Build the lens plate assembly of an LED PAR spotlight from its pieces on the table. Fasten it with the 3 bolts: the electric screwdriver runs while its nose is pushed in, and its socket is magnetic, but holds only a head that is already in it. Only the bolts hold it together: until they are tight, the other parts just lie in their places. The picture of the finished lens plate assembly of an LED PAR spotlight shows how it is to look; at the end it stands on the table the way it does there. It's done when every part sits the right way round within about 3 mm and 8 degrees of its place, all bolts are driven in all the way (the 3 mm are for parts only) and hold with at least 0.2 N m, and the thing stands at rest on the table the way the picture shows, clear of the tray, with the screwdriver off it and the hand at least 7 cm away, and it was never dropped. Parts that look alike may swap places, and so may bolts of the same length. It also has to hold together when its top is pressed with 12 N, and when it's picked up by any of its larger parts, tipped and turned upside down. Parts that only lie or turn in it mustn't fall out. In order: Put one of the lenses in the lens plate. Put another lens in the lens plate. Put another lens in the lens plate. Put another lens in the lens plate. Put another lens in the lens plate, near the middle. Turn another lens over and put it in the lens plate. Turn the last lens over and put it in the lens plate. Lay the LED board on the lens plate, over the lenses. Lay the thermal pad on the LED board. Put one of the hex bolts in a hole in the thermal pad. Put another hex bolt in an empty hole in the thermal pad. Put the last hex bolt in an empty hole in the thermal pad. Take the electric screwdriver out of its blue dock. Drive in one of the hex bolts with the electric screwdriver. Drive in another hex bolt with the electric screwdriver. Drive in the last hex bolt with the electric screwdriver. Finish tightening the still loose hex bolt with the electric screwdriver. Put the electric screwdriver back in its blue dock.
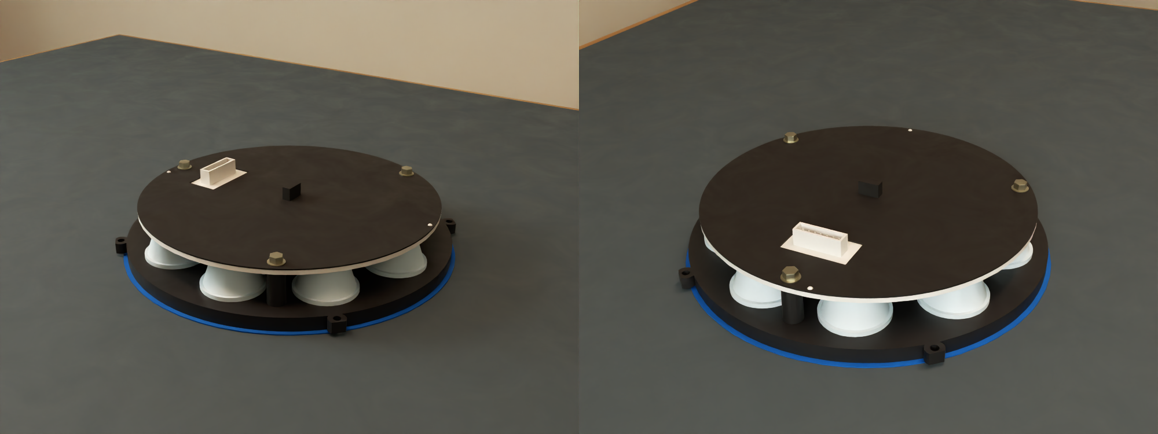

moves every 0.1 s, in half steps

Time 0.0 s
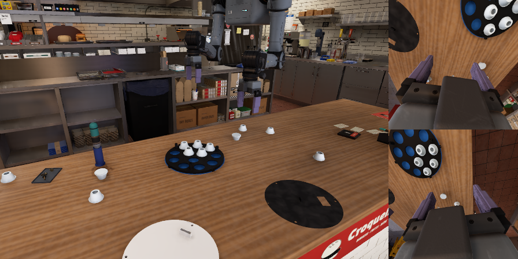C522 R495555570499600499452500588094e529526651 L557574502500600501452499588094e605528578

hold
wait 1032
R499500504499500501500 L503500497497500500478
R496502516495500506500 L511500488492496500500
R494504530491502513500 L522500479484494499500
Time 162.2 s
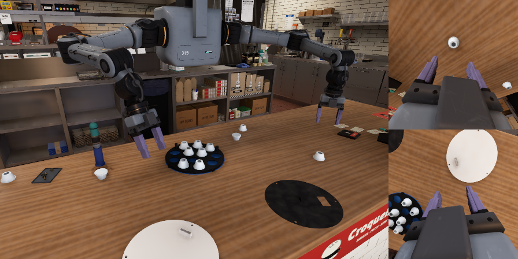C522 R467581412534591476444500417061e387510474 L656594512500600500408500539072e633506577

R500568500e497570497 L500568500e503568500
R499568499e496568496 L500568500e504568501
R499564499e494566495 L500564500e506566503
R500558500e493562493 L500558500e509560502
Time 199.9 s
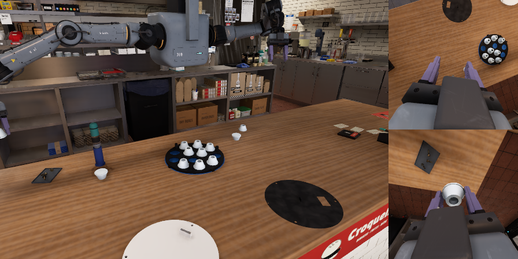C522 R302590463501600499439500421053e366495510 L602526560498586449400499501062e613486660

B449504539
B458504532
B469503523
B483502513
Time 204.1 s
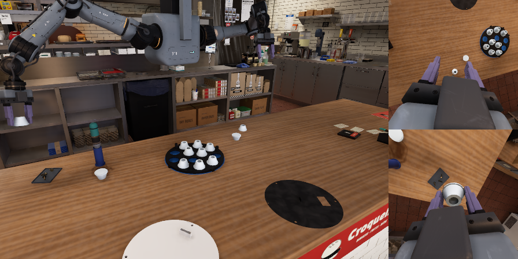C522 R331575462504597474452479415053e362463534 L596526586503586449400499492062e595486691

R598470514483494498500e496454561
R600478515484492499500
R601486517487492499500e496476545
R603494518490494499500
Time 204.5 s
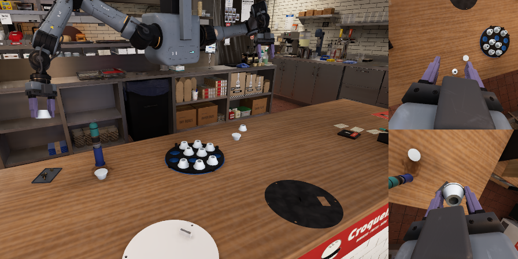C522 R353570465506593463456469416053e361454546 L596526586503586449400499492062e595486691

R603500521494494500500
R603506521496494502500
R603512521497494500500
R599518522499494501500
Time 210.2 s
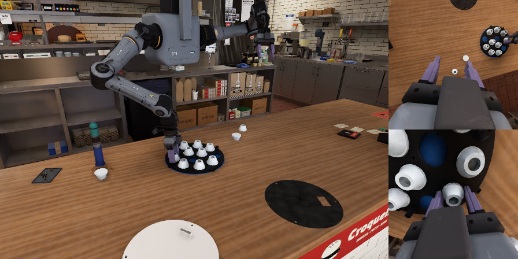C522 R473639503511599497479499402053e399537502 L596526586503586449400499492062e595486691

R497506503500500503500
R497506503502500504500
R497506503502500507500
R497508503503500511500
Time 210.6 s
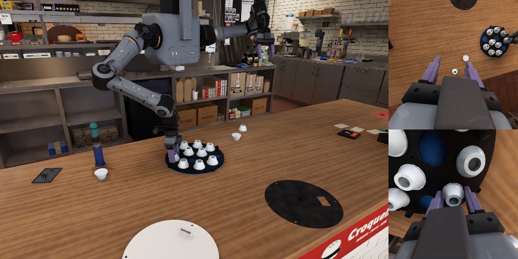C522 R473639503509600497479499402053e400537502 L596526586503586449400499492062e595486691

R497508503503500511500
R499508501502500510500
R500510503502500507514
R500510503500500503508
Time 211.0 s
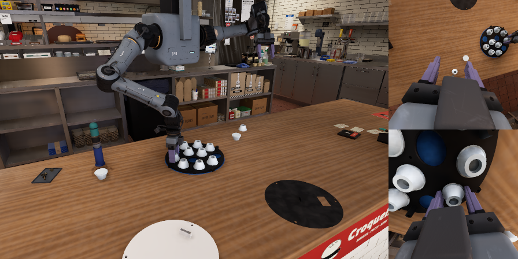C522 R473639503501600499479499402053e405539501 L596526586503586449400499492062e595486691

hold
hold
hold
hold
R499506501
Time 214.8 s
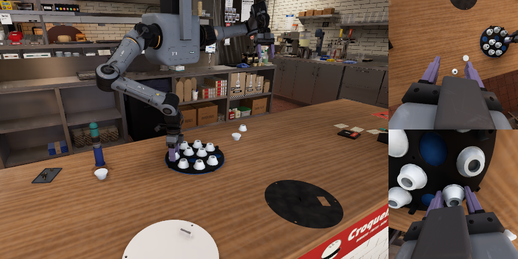C522 R473637503502600500479500402053e405538500 L596526586503586449400499492062e595486691

R499494499
hold
hold
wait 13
R503506500497500500500
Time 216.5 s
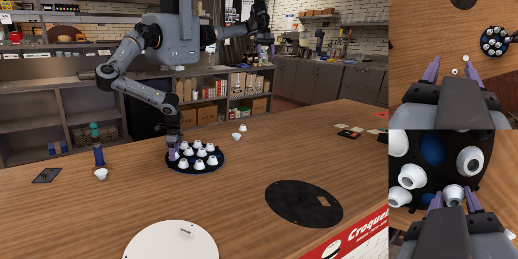C522 R473636503502600500479500402053e405538500 L596526586503586449400499492062e595486691

R503512500494500503500
R501514501496500502500
R501510501
R500506500
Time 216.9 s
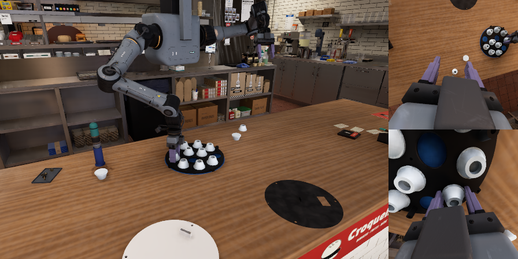C522 R474639503501600497479498402053e406540501 L596526586503586449400499492062e595486691

R500504500
R499504501
hold
R496504502500500503500
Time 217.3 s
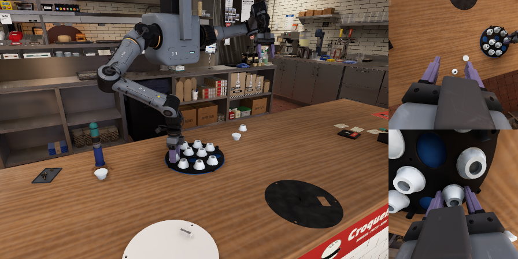C522 R474639503501600498479498402053e406540501 L596526586503586449400499492062e595486691

hold
R493504502
R493504502500500503500
R493504502500500506500
R493506502500498508500
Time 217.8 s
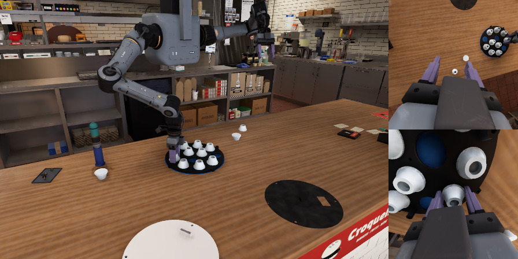C522 R474639503500600498478498402053e407540501 L596526586503586449400499492062e595486691

R493508502501498511500
R492510503501500514500
R493510502501500511500
R494512503500500508514
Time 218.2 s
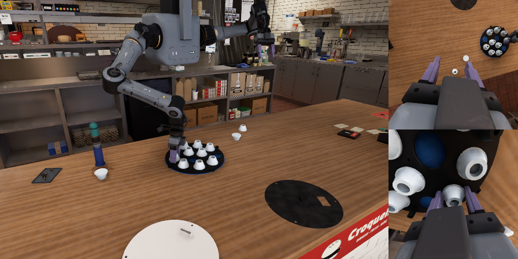C522 R474639503493600500479499402053e411541500 L596526586503586449400499492062e595486691

R494512503497500506508
hold
hold
hold
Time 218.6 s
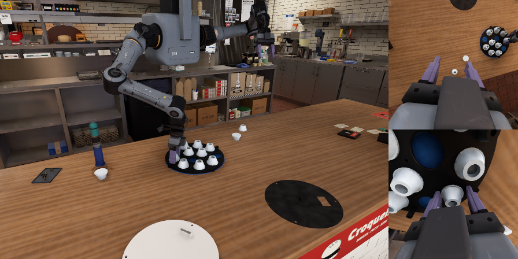C522 R473639502492600500478498402061e412542500 L596526585503586449400499492062e595486691

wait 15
R498512509
hold
R496512510500498500500
hold
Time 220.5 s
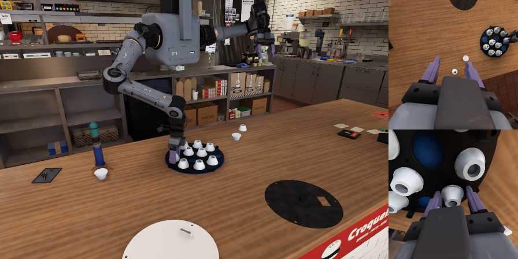C522 R474639502493600500479499402061e412541500 L596526586503586449400499492062e595486691

R496510510
R496510510499500501500
R498510509499500499500
hold
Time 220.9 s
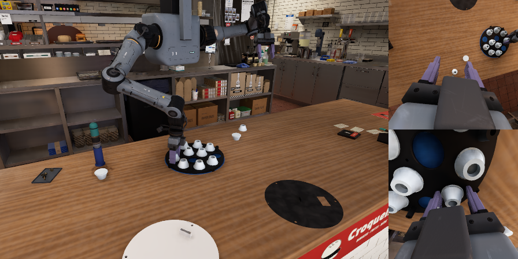C522 R473639502494600500478498402061e411541500 L596526586503586449400499492062e595486691

hold
hold
R498508509500498500500
hold
R496508510500500500500
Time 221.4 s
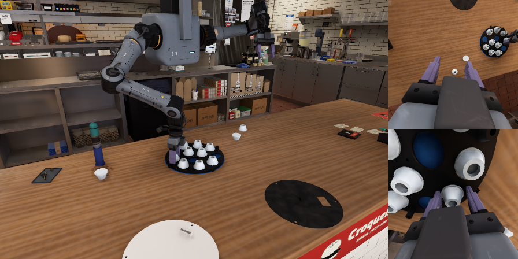C522 R474639502495600500479499402061e410541500 L596526586503586449400499492062e595486691

R496508510500500500500
hold
R498508509500498500500
hold
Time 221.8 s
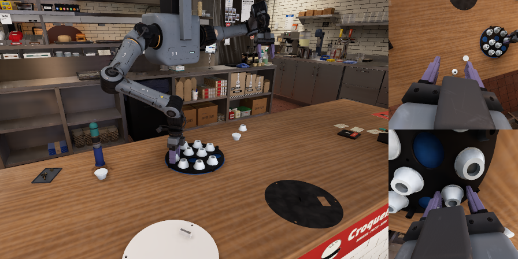C522 R473639502496600499478499402061e409541501 L596526586503586449400499492062e595486691

R496508510500498500500
R498508511501500499500
hold
R498508511500498500500
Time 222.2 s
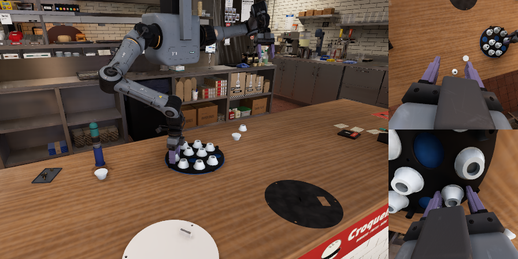C522 R473639502498600499478499403060e408540501 L596526586503586449400499492062e595486691

R499506510500498500500
hold
R499506510501498499500
hold
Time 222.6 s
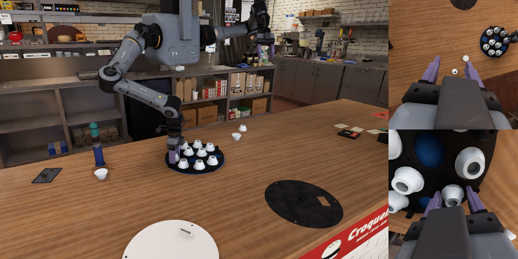C522 R473639502499600499478499402061e407540501 L596526586503586449400499492062e595486691

R498506509
R498506509500500500500
hold
R499506507501498499500
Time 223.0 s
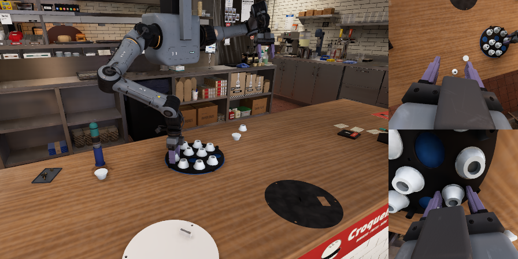C522 R473639503500600499478499403061e406540501 L596526586503586449400499492062e595486691

R499506507501498499477
hold
hold
hold
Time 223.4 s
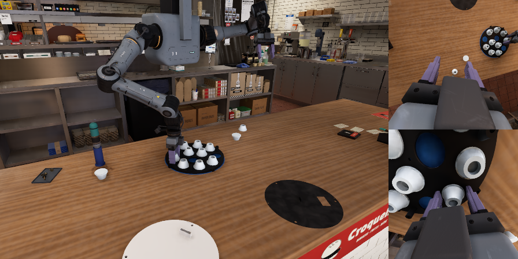C522 R474639503502600500479500402056e405540501 L596526586503586449400499492062e595486691

R497504503
hold
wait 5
R499498504
R499490504
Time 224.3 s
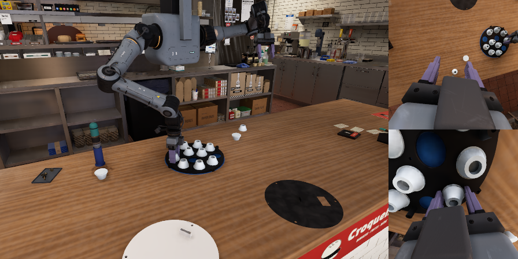C522 R473639503501600499479499402053e405540501 L596526586503586449400499492062e595486691

R499486504
R500484500
R500490500
R500496500
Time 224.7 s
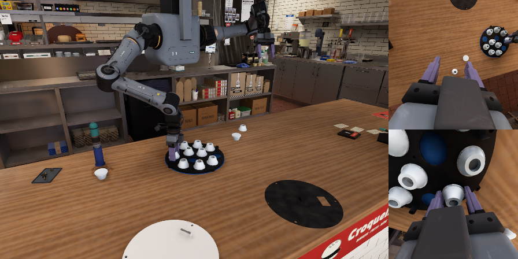C522 R473636503501600499479500402053e405539501 L596526586503586449400499492062e595486691

hold
hold
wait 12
R500502500
R500508500504500501500
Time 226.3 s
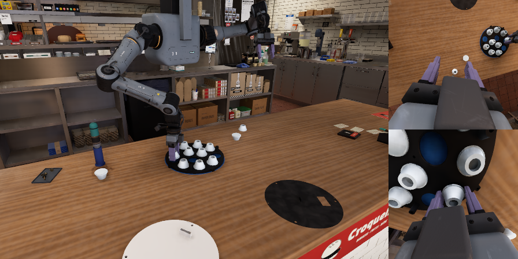C522 R473637504501600500479500402053e405539501 L596526586503586449400499492062e595486691

R500512500507500501500
R501510499
R501508499503500500500
R500506500
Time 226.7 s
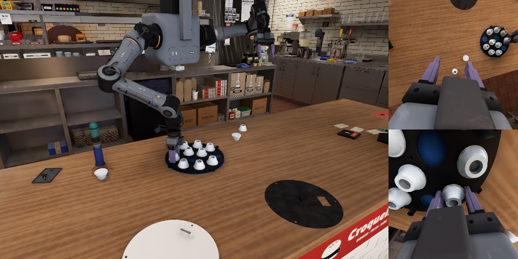C522 R473639503500600503479503402053e406540501 L596526586503586449400499492062e595486691

R500504500
R500504500
R499506499
R497506500500500503500
hold
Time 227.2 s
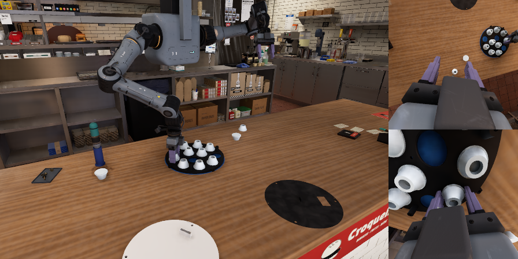C522 R473639503500600503479503402053e406540501 L596526586503586449400499492062e595486691

R494506500
R493506502500500503500
R493508502502500507500
R493508502503500508500
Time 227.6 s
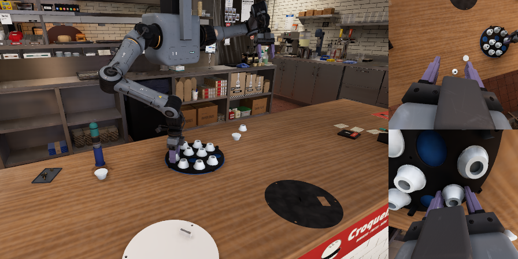C522 R473639503497600503479503402053e408540501 L596526586503586449400499492062e595486691

R493510502503500511500
R493512502505500513500
R493512502505500510500e527502495
R494514500505500507515
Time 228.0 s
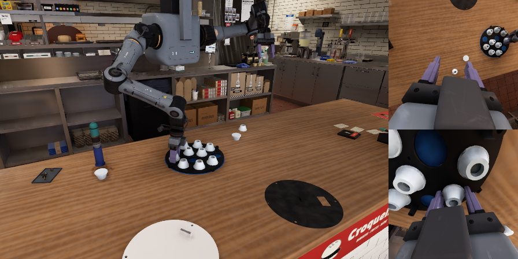C522 R473639503491600504479502402053e413541500 L596526586503586449400499492062e595486691

R494514500504500504509
hold
hold
R493514493
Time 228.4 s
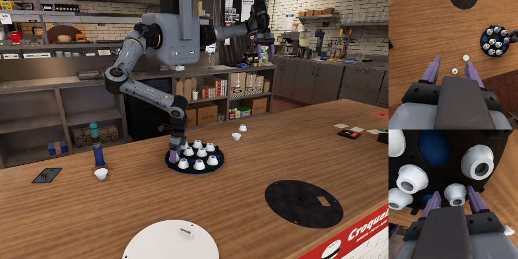C522 R474639505491599505479503402066e414541500 L596526586503586450400499492062e595486691

hold
hold
hold
hold
hold
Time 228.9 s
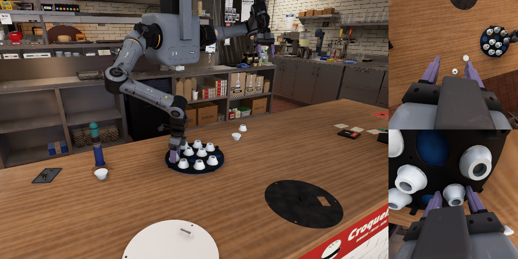C522 R473639504491599505479503402061e414541499 L596526586503586449400499492062e595486691

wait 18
R493514493500502500500
hold
R493514493501500499500
hold
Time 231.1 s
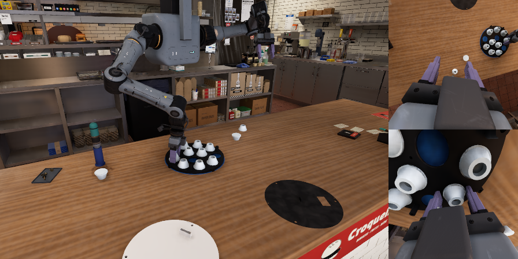C522 R473639504492600504479502402060e412541500 L596526586503586449400499492062e595486691

hold
R493514493501502501500
R493514493500502500500
hold
